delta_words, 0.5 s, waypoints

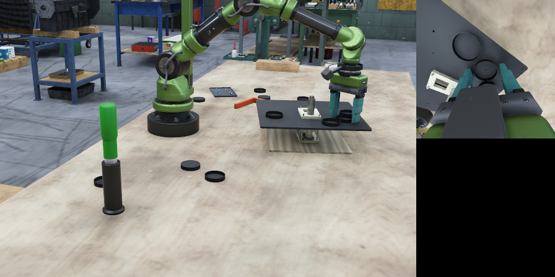R 405 403 1364, 0 100 0, 68 0 -74, 63. Camera 504, 0 33 94, 100 -1 0

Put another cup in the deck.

R left 1 up 27 away 22 ccw 3 open 5
